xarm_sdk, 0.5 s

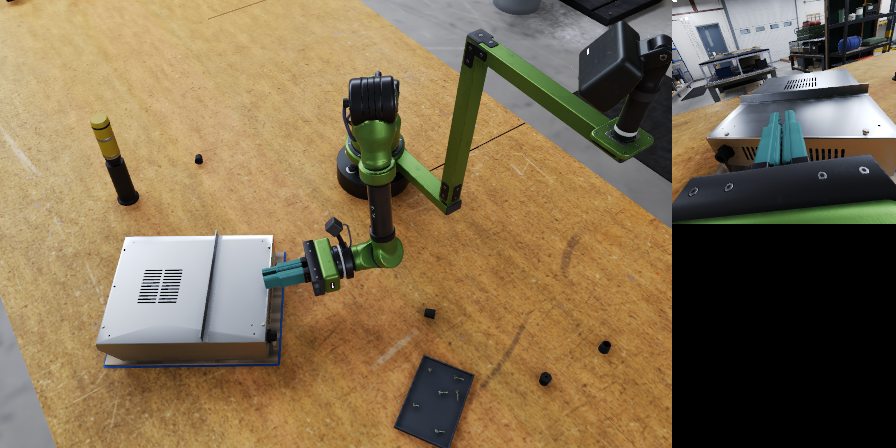R 371 182 86, 93 -35 -6, -35 -94 0, 6. Camera 634 804 997, -36 -55 -75, -83 56 -1
arm.set_servo_cartesian([371.4, 181.9, 85.9, 175.6, -86.5, -16.1])
arm.set_gripper_position(55)

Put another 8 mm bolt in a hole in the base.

arm.set_servo_cartesian([372.0, 182.7, 82.2, 175.4, -86.5, -16.0])
arm.set_gripper_position(2)
